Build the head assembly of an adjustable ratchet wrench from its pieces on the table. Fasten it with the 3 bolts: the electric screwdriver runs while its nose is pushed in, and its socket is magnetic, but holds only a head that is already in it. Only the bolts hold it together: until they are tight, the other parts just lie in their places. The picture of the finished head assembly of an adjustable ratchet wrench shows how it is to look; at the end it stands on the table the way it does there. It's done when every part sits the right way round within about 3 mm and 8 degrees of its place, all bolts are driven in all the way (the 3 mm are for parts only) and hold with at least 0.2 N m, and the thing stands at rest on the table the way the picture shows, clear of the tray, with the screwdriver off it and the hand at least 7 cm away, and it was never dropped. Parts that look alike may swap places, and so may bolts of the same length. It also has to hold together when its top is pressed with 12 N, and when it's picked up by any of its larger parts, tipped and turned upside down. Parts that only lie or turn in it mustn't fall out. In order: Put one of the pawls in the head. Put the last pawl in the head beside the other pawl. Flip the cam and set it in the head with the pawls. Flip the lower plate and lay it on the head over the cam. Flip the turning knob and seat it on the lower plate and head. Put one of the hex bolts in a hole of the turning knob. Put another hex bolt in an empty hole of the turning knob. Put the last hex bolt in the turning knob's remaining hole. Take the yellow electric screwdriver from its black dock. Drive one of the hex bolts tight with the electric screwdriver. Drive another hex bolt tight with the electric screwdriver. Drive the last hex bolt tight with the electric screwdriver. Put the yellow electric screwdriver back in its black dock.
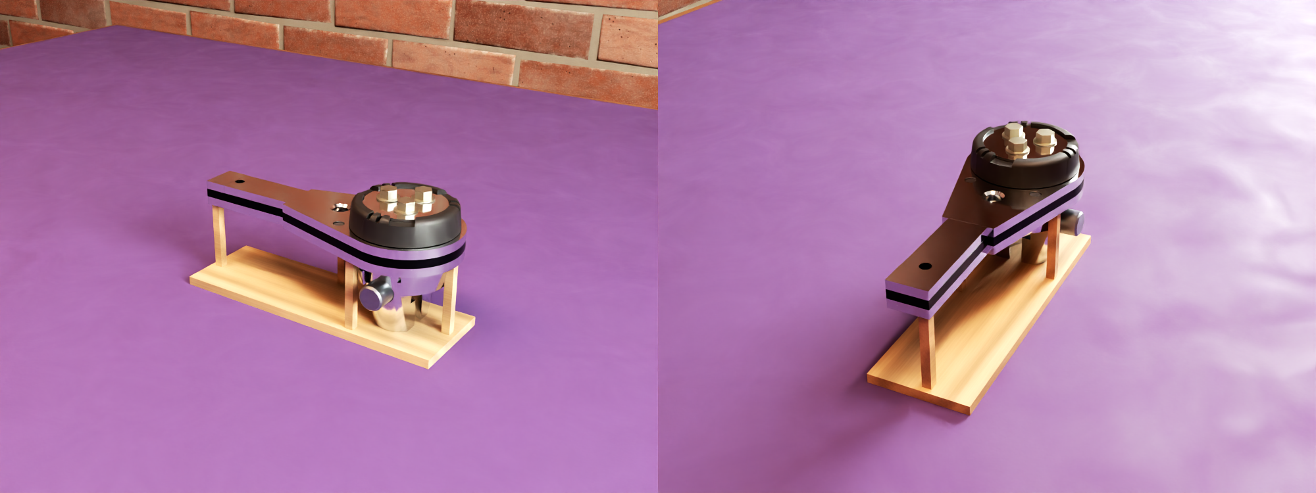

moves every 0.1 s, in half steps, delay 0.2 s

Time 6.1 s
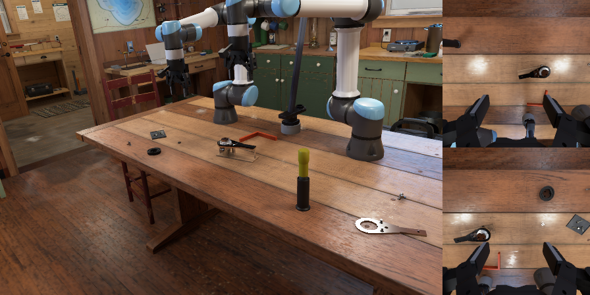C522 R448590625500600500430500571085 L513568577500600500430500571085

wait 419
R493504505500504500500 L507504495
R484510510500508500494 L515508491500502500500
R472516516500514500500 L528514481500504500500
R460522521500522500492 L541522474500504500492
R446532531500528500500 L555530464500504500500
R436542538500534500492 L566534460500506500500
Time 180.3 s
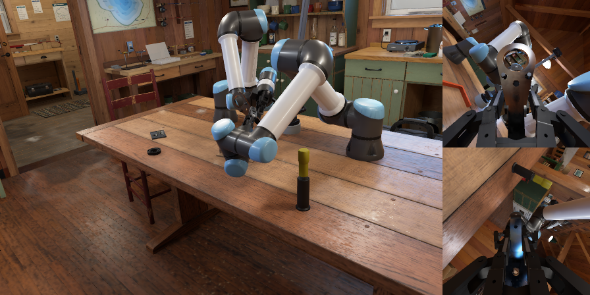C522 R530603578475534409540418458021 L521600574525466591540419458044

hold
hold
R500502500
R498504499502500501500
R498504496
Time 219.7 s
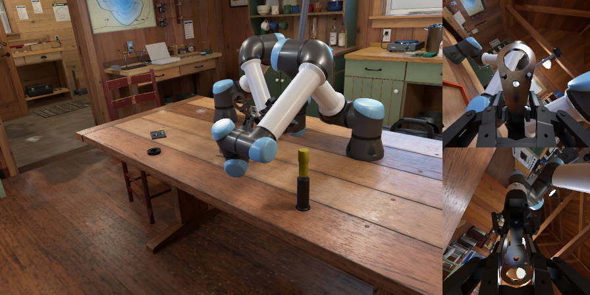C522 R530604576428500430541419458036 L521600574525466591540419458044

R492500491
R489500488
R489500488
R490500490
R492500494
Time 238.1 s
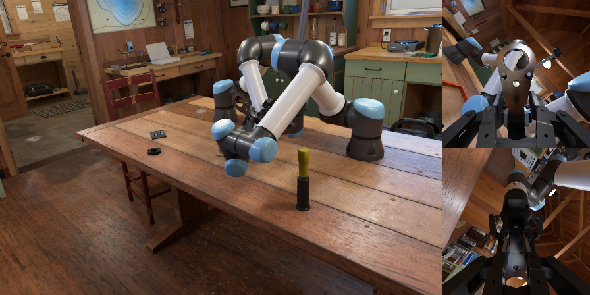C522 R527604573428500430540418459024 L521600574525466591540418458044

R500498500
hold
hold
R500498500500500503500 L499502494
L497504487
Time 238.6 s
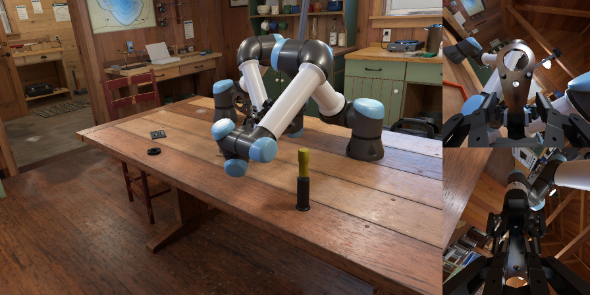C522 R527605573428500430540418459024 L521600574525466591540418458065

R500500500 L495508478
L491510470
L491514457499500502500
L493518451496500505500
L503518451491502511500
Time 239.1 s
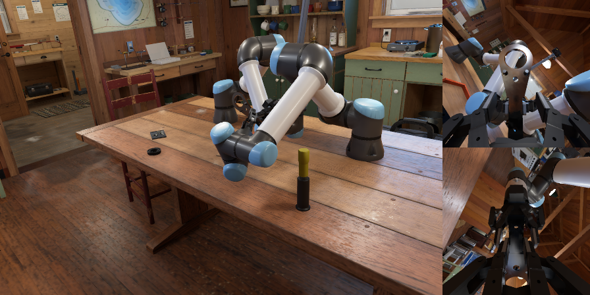C522 R527605573428500430540418459024 L519602568525466591540418459065

L517512457486502517500
L535506464477504525500
L547504474469504532500
L555500477463504537500
L560502477460506537500
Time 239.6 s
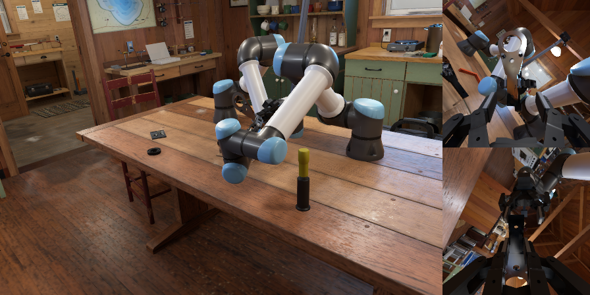C522 R527605573428500430540418459024 L524606556531484594553421469065

R498496496504498498500 L560502477454508537500
R495496491508494496500 L557504474453506536500
R490496484515488491500 L554504472451506535500
R484500482520484485500 L554506469448506532500
R480504484529484477500 L552506468446506531500
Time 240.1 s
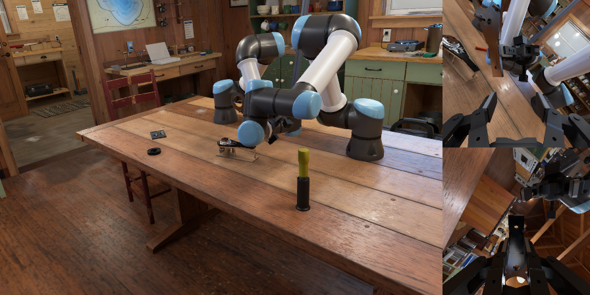C522 R526604571431504428540419457024 L540607550532531589577436494065

R476510488535482469500 L551506466446504528500
R474516500539486462500 L548502467446502526500
R476520511541490459500 L546498468444502524500
R478522524541496456500 L548496467441502522500
R479524535539504455500 L547494464442500520500
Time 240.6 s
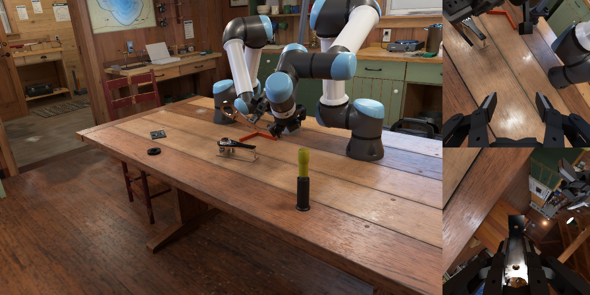C522 R520607568447541426526424440024 L554608540520575562591462517065

R483524543538510456500 L545490464444498519500
R484520549538512456500 L543488466446498516500
R487518554535516457500 L537488471453498513500
R492516555534520458500 L529490477461496510500
R495512557536524459500 L521494484472498506500
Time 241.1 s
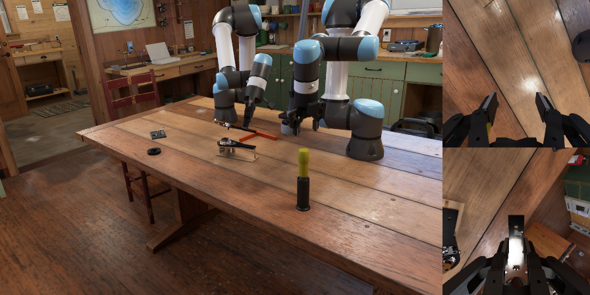C522 R515615578470581450492446416024 L566606531504598518595490530065

R497508557536524462500 L513498490482500503500
R499506556533524465500 L508500496
R498508553531524468500 L503498500
R500512544526522475500
R500520531518516481500
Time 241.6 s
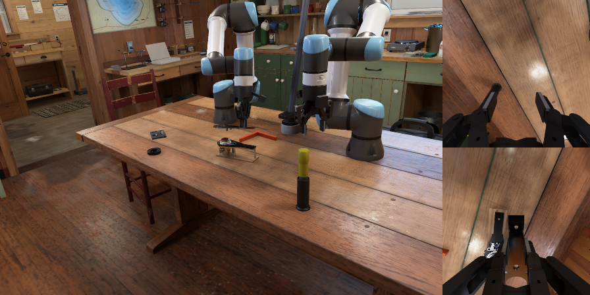C522 R514618594497598482457483411024 L571605527499600500595501532065

R501528518512510489500
R500538510508506493500
R500542503
R498540499
R500534497
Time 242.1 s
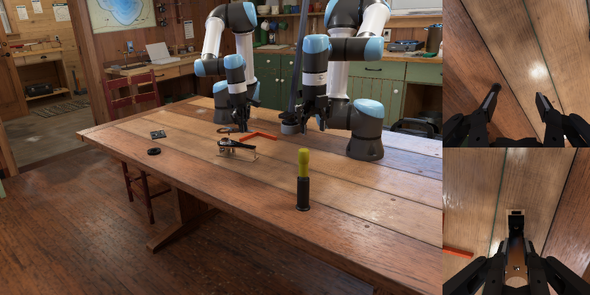C522 R515626601509599495446501416024 L571605528500600500595500532065

R500528500
R502520501
R500510500
hold
hold
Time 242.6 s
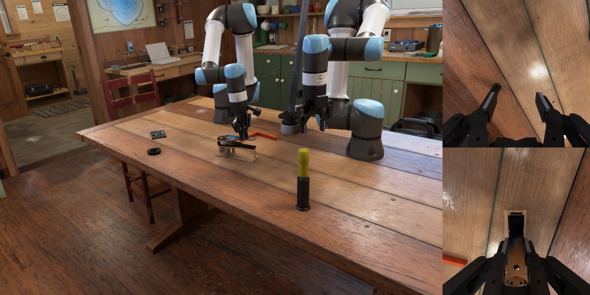C522 R515634601509599495446501416024 L571605528500600500595500532065

hold
hold
R500500500
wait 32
R500502500
R500504500
R499506502
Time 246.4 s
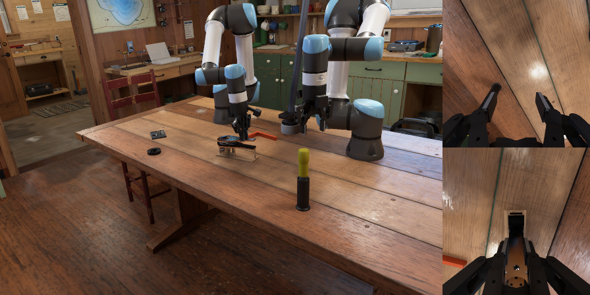C522 R515635601509599495446500416024 L571605528500600500595500532065

R499506502
R500504500
R500502500
hold
R499500502
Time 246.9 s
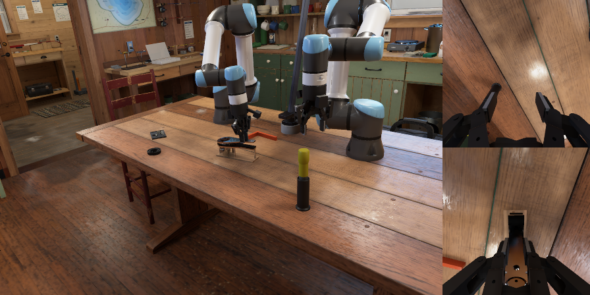C522 R515637601509599495446501416024 L571605528500600500595500532065

hold
hold
R497498500
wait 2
R500500500
R500502500502500504500
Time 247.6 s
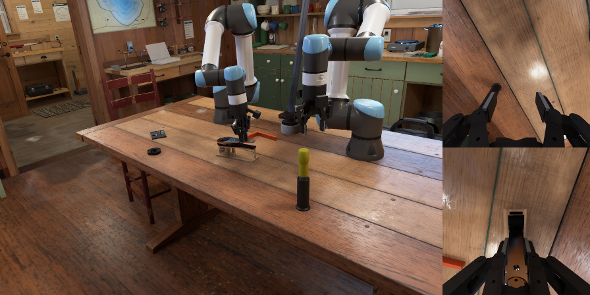C522 R514637601509599495446501416024 L571605528500600500595500532065

hold
hold
R500498500502500501500
hold
hold
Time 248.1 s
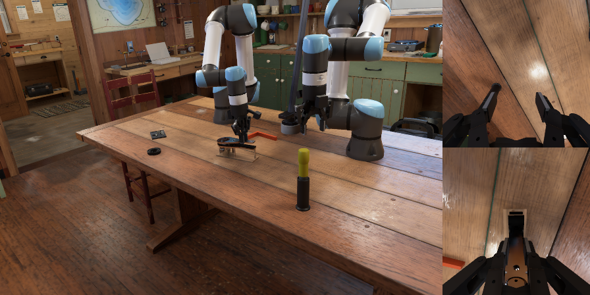C522 R514637601508600495446500416024 L571605528500600500595500532065

hold
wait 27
R503500500
R503502500502500504500
R501502498503500505500
R501502498
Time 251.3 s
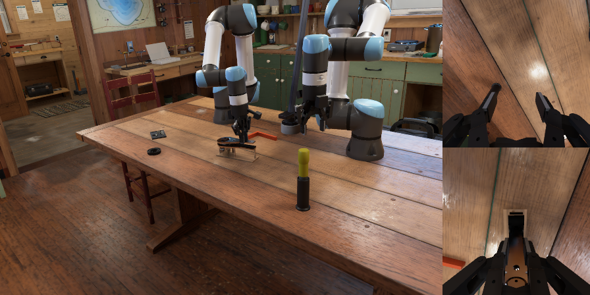C522 R515637601507600496446501416024 L571605528500600500595500532065

hold
R498500499
R497498497
R497498497
R500498500
